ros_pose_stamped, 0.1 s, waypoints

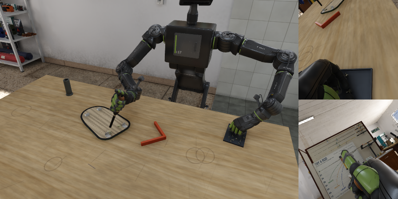R 692 -126 216, 81 59 -6, 55 -71 45, 0, tips 66 95 80, 22 40 76, 5 33 69, -11 34 71, -29 48 76. L 395 371 -2, -13 -6 -99, -43 90 0, 3, tips 18 -34 106, 18 -60 108, 6 -44 74, -10 -40 66, -22 -39 60. Base. Camera 1330 255 728, -78 -32 -54, -38 93 0
right_pose: {position: {x: 0.6923, y: -0.1265, z: 0.2155}, orientation: {x: -0.621, y: -0.379, z: -0.684, w: 0.054}}
right_gripper: {position: 0.0000}
right_thumb: {thumb_x: 0.0658, thumb_y: 0.0951, thumb_z: 0.0795}
right_index: {index_x: 0.0219, index_y: 0.0397, index_z: 0.0760}
right_middle: {middle_x: 0.0051, middle_y: 0.0331, middle_z: 0.0687}
right_ring: {ring_x: -0.0108, ring_y: 0.0342, ring_z: 0.0711}
right_little: {little_x: -0.0290, little_y: 0.0479, little_z: 0.0757}
left_pose: {position: {x: 0.3951, y: 0.3710, z: -0.0015}, orientation: {x: 0.218, y: -0.973, z: 0.017, w: 0.071}}
left_gripper: {position: 0.0030}
left_thumb: {thumb_x: 0.0178, thumb_y: -0.0339, thumb_z: 0.1063}
left_index: {index_x: 0.0181, index_y: -0.0604, index_z: 0.1078}
left_middle: {middle_x: 0.0064, middle_y: -0.0435, middle_z: 0.0741}
left_ring: {ring_x: -0.0098, ring_y: -0.0398, ring_z: 0.0660}
left_little: {little_x: -0.0216, little_y: -0.0389, little_z: 0.0598}
base: {forward: 0.0000, left: 0.0000, turn_left: 0.000}

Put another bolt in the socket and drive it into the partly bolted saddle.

right_pose: {position: {x: 0.6924, y: -0.1265, z: 0.2152}, orientation: {x: -0.621, y: -0.379, z: -0.683, w: 0.054}}
right_thumb: {thumb_x: 0.0637, thumb_y: 0.0947, thumb_z: 0.0815}
right_index: {index_x: 0.0223, index_y: 0.0399, index_z: 0.0724}
right_middle: {middle_x: 0.0051, middle_y: 0.0350, middle_z: 0.0649}
right_ring: {ring_x: -0.0109, ring_y: 0.0353, ring_z: 0.0681}
right_little: {little_x: -0.0290, little_y: 0.0479, little_z: 0.0748}
left_pose: {position: {x: 0.3951, y: 0.3715, z: -0.0051}, orientation: {x: 0.218, y: -0.973, z: 0.016, w: 0.072}}
left_gripper: {position: 0.0000}
left_thumb: {thumb_x: 0.0184, thumb_y: -0.0379, thumb_z: 0.1040}
left_index: {index_x: 0.0192, index_y: -0.0553, index_z: 0.1056}
left_middle: {middle_x: 0.0064, middle_y: -0.0435, middle_z: 0.0711}
left_ring: {ring_x: -0.0098, ring_y: -0.0398, ring_z: 0.0630}
left_little: {little_x: -0.0206, little_y: -0.0389, little_z: 0.0578}
base: {forward: -0.0003, left: -0.0002, turn_left: 0.000}
